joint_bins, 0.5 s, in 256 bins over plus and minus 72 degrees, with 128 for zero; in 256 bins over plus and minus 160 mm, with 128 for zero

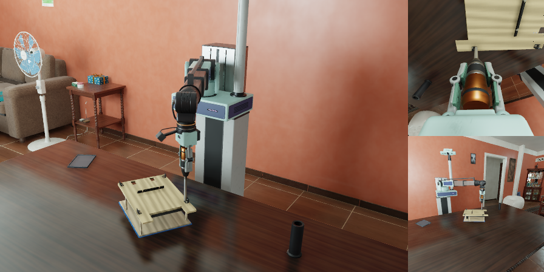R joints -30 93 165 165 0 -92 -121, 732 398 227, 0 0 -100, -48 -88 0, 34. Torso joints 690. Base. Camera 1729 1131 792, -78 -52 -35, -56 83 3

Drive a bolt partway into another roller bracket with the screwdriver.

128 127 128 128 128 129 128 0 128 128 128 128
